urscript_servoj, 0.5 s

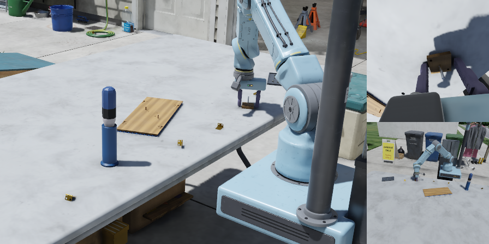R joints 31 51 -18 93 10 46 -10, 476 -378 16, 0 0 -100, -88 -48 0, 48. Torso joints 455. Base. Camera -466 1252 680, 55 -75 -37, -80 -60 4
servoj([0.5330, 0.8888, -0.3194, 1.6208, 0.1817, 0.8088, -0.1822])
rq_move(85)
set_torso([0.455])
set_base([0.000, 0.000, 0.0000])

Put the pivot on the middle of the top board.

servoj([0.5350, 0.8955, -0.3171, 1.6187, 0.1850, 0.8028, -0.1815])
rq_move(87)
